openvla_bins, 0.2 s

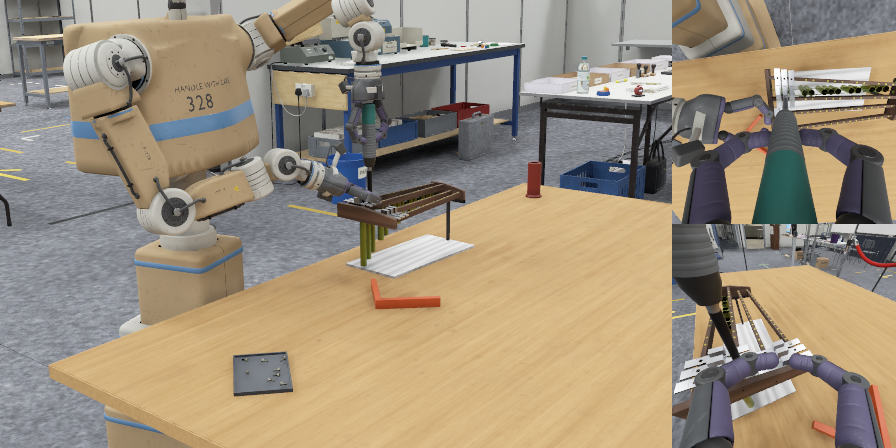R 89 -56 1893, 86 29 42, 36 24 -90, 10, tips 0 -14 130, 0 13 130. L 74 -177 1923, 3 97 24, 71 -19 68, 24, tips 0 22 129, 0 -19 129. Base. Camera 640, -3 -96 -27

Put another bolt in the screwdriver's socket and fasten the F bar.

128 128 128 128 128 128 20 128 128 128 128 128 128 128 128 128 128 128 128 18 128 128 128 128 128 128 128 128 128
